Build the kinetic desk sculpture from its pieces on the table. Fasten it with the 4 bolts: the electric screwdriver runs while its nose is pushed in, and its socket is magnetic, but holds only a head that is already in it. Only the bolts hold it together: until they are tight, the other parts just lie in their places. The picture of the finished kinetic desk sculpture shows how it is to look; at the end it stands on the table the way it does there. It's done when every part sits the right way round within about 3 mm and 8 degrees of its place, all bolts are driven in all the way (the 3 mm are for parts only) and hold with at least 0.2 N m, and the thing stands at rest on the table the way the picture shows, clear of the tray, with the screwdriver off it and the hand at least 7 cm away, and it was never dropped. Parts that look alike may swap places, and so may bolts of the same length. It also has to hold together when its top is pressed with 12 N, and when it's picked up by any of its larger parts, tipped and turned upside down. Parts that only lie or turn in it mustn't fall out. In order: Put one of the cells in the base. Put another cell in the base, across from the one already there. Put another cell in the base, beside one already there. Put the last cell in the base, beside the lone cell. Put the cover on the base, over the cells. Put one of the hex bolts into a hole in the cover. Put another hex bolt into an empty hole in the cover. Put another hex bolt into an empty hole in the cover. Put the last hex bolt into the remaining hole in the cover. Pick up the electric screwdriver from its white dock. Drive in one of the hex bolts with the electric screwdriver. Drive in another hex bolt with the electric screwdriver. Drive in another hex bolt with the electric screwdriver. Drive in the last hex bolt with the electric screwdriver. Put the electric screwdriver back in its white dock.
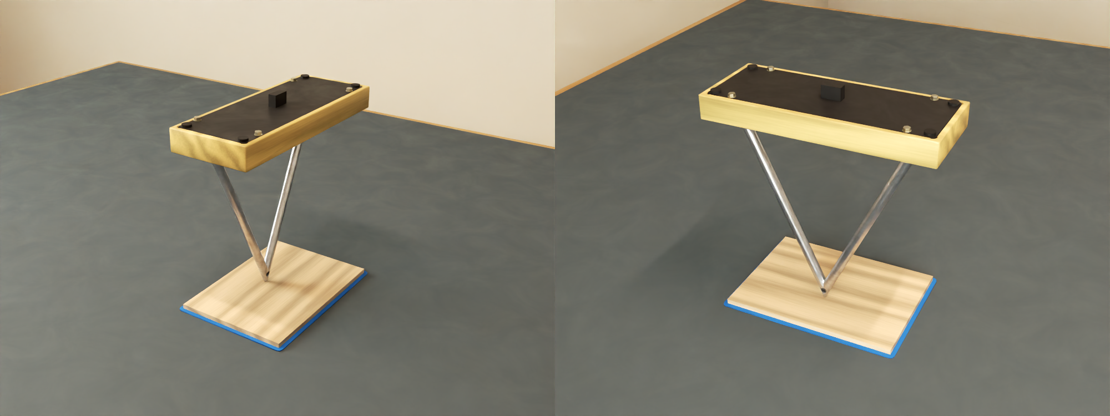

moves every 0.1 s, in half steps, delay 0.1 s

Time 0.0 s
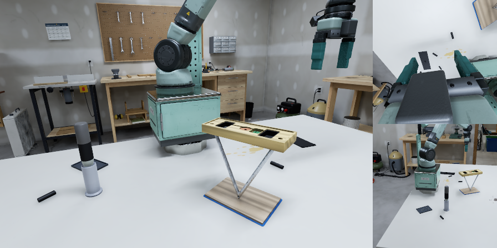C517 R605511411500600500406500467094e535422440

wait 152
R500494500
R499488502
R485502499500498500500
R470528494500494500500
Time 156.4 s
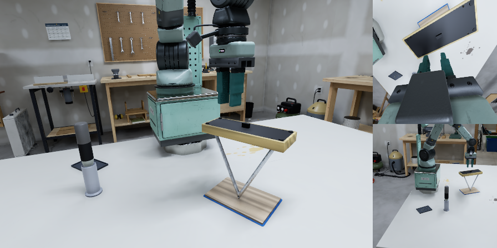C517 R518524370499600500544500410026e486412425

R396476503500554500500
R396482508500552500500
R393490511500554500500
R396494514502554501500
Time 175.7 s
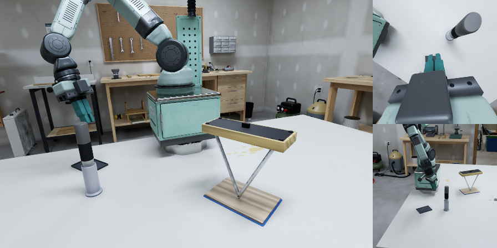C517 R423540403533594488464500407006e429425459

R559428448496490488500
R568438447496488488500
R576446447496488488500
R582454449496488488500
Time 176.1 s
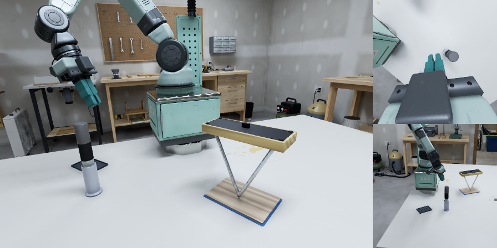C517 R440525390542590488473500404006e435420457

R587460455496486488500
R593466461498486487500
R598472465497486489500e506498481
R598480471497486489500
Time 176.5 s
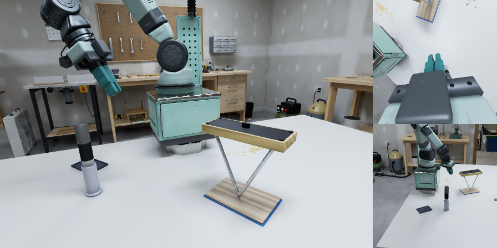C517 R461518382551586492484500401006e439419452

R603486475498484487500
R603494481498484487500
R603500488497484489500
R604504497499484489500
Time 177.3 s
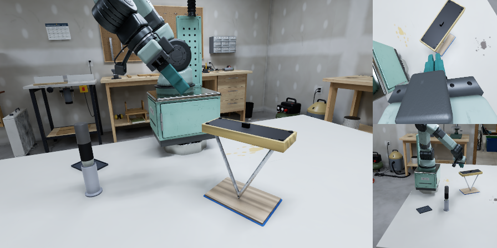C517 R506520381565575506510500400006e437424434

R593528531501482490500
R589534538501482490500
R578540538501482490500
R559542532501484490500
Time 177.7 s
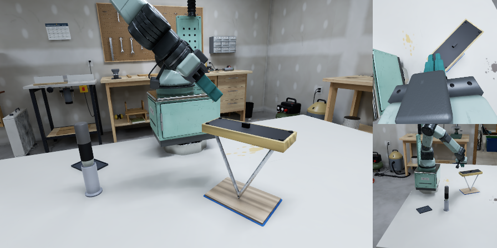C517 R523527388569571516522500402006e436432419

R539542523503488492500
R521534513501494496500
R507520504
hold
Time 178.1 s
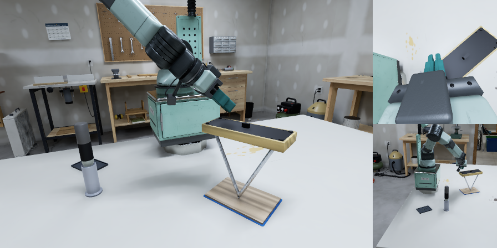C517 R529534391571568520527500404006e435439410

R498502499
hold
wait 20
R500502500501500496500
R498502499503500492500
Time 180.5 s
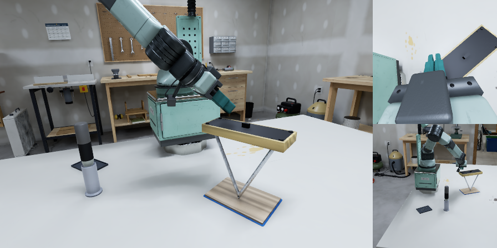C517 R528535391571567520527500404006e434440410

R498504499502500488500
R499506497503500484500
R499508497506500483500
R498508499506500483500
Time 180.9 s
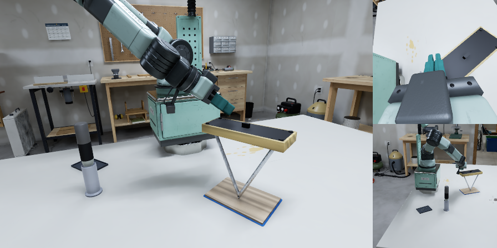C517 R528536391578559522527500404006e427450409

R497506501505500485500
R498504499502500488500
R500504500503500492500
R500504500
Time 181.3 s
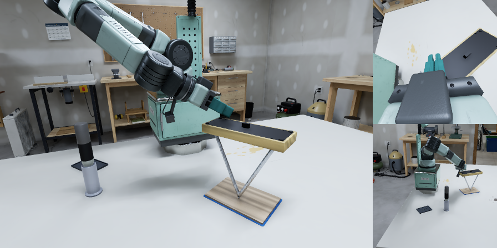C517 R528537391583551523527500404006e421458408

R500504500501500498500
R500502500499500496500
R500500500502500494500
R500500500503500492500
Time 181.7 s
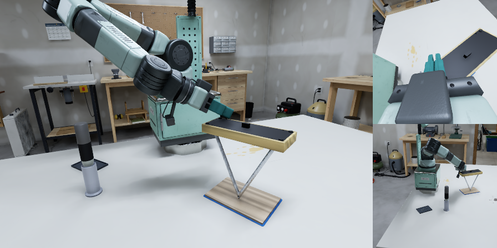C517 R528537391585548524527500404006e420461408

R500500500503500491500
R500500500504500489500e485528501
R497500501503500484500
R496500501505500478500
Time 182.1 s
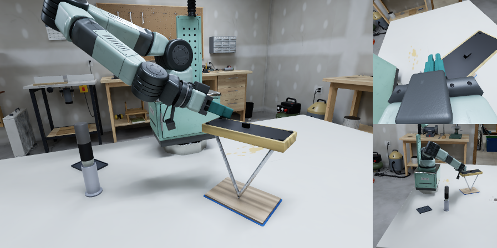C517 R527537391588539525527500404006e416468409

R496500499508500475500
R496498499508500475500
R496498499508500477500
R499500497504500480500
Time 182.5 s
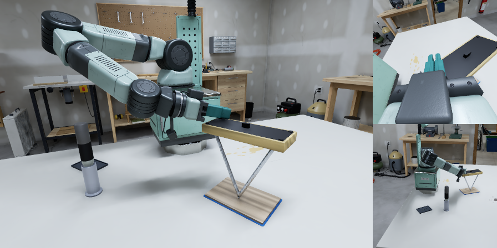C517 R527537390594521526527500404006e410483411

R499502497
R500502500501500496500
hold
hold
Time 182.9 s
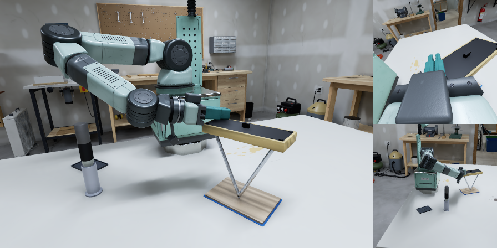C517 R527537390595516527527500404006e409488411

hold
R500500500
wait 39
R500500500500500500514
R500500500500500500506
hold
hold
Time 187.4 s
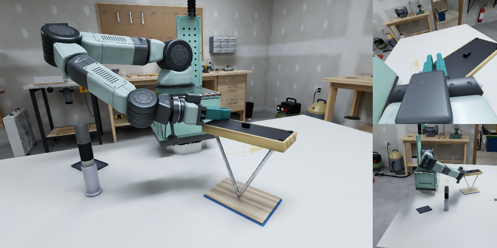C517 R527537390595516527527500404012e409488411

R500496500
R500488500
R491470495499504504500
R476448484496512511500
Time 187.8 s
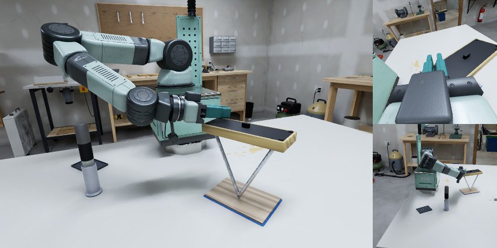C517 R526534390595517526526500403012e409485413

R454442474496520518500
R431452467498526520500
R413464465497528522500e496400589
R403474468499528523500
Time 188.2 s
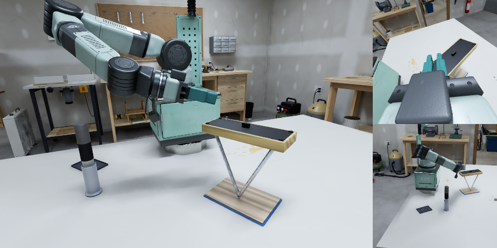C517 R512524383594532508508500400012e407464429

R396480472501528523500
R396486478501528523500
R394494488501528523500
R391500498503528522500
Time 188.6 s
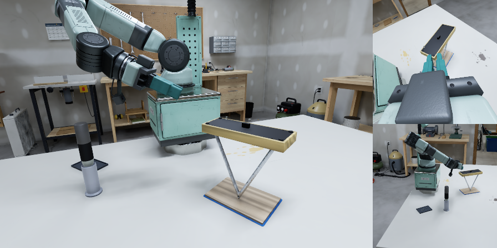C517 R489520379587549488486500401012e410447448

R390506508505528523500
R390510514507528523500
R392514521507528523500
R399516526508526521500
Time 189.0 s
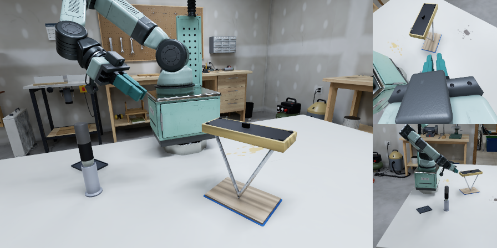C517 R462523382571565472463500407012e417436462

R400522530510528522500
R406528536512528521500
R407536545512528521500
R410542550512528521500
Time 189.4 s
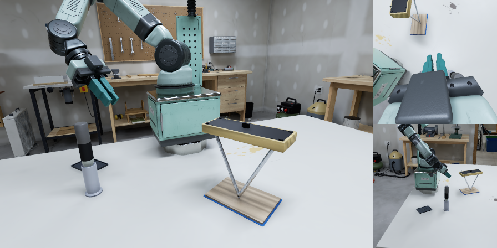C517 R444528389555576465447501415012e424430470

R415550554514528521500
R422558558517528520500
R432566560517528518500
R441570558518528516500
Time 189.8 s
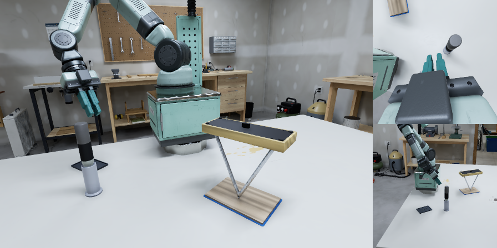C517 R426541402536586465430500429012e426428472

R448578555518528516500
R458586551520528517500
R466592546520528515500
R471596537521528513500
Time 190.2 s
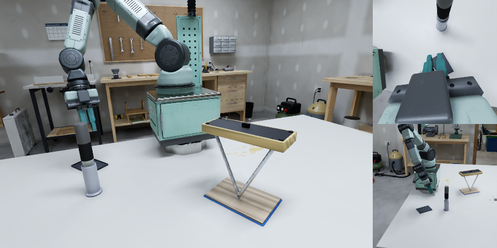C517 R417559413519594471416500446012e421432465

R478598529522528511500
R485598520522526511500
R491590514520524511500
R496568507515518507500
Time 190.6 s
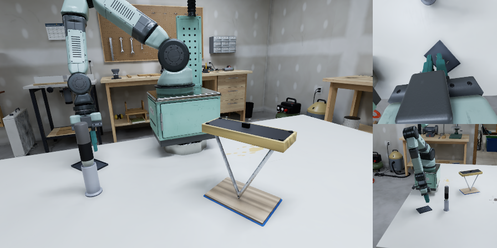C517 R413580418507598483407500463012e414443446

R499544504509510503500
R499524502506504502500
R499510497
hold
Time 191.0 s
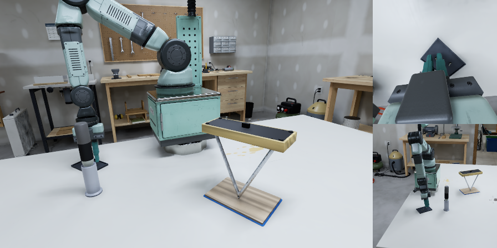C517 R412586419505599488405501468012e412447439

hold
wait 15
R500502500
R500506500498496499500
R500510500496492499500
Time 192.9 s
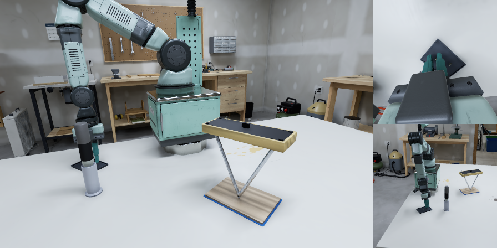C517 R412586419505599487405501467012e411448439

R500516500494492498500
R500520500494492498500
R500516500
R499510502500498500500
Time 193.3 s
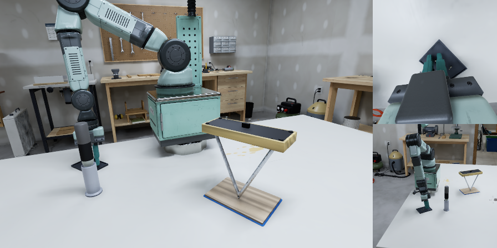C517 R412590419507598484408500462012e408452442

hold
hold
R500502500500500500488
hold
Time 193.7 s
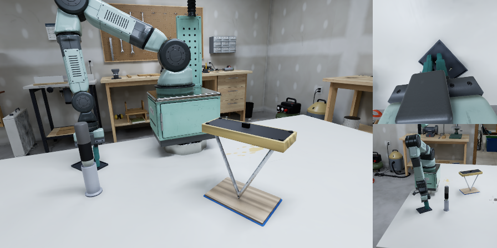C517 R412591419507599484408500461012e408452442

hold
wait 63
R500500500
R502492501
R501476498500498500500
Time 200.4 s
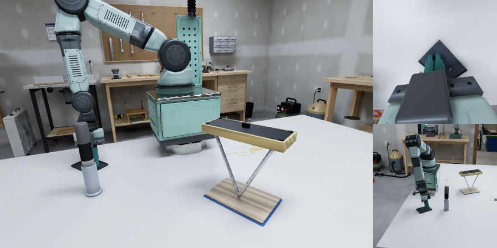C517 R412591419507599484408500461006e408452442

R501446496498492499500
R504420495498486499500
R509406490499482497500
R516404482497482497500
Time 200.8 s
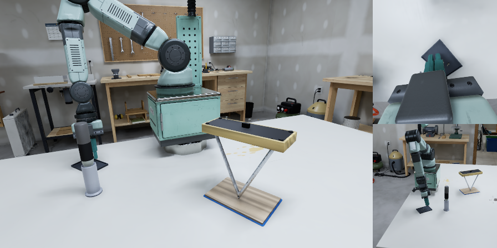C517 R413577418508598484411500454006e417438447

R525404475495480496500e565428528
R532404466495480496500
R539408458495480496500
R545414452494480494500
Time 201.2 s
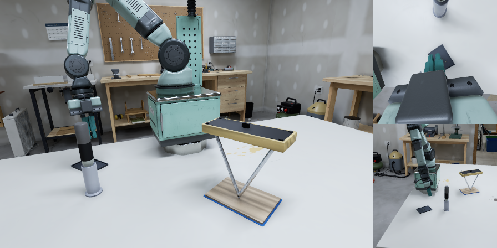C517 R419556412513598483419500442006e432423452

R551424447494480494500
R557430441494480494500
R563440437492480493500
R567446436492480491500
